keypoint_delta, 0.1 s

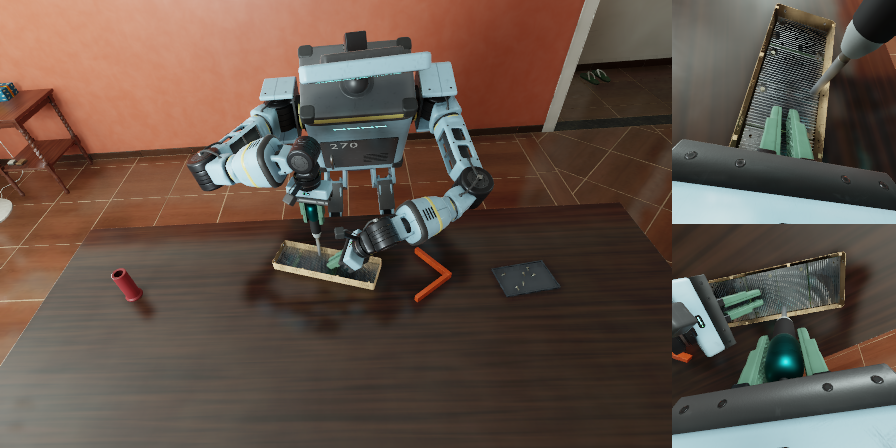R -119 723 777, 0 100 -1, -96 0 27, 34. L -78 858 727, -69 70 19, 27 0 96, 8. Base. Camera 887, -6 69 72, 100 8 0

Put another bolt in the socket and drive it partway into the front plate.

R499497500488500504516500496 L499504500503501506500501497
